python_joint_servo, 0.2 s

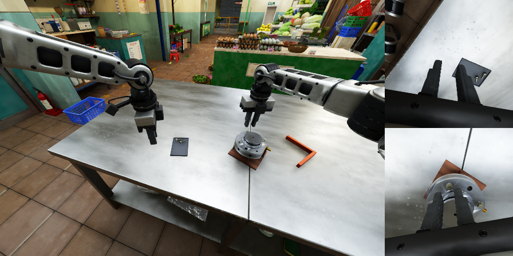R joints 89 28 -94 52 -88 86 20, 590 -246 130, -1 0 -100, 6 -100 0, 19. L joints 120 27 -128 96 -64 66 -25, 459 131 173, 0 -1 -100, 98 17 -1, 24. Torso joints 373. Base. Head 0 40. Camera 125 0 495, 77 0 -64, 0 -100 0
right.servo_j([1.548, 0.486, -1.637, 0.905, -1.537, 1.509, 0.356])
right.gripper.move(0.019)
left.servo_j([2.086, 0.463, -2.229, 1.683, -1.116, 1.152, -0.428])
left.gripper.move(0.024)
torso.move(0.373)
base.move(0.000, 0.000, 0.000)
head.move(0.002, 0.699)

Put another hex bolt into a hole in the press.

right.servo_j([1.572, 0.491, -1.631, 0.914, -1.533, 1.530, 0.360])
base.move(0.000, 0.000, -0.001)
